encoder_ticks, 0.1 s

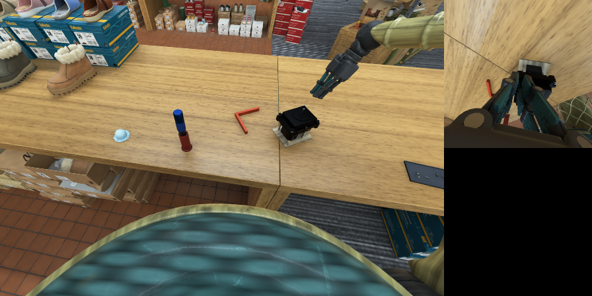R joints 128 47 32 87 -35 -65 85, 785 -364 169, -11 39 -91, -97 -26 0, 11. Torso joints 575. Base. Camera 124 3 654, 59 3 -81, 6 -100 0
3501,2577,2411,3042,1655,1310,3017,11,575,0,0,2048

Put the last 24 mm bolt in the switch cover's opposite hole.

3511,2579,2417,3040,1655,1293,3024,11,574,0,0,2048
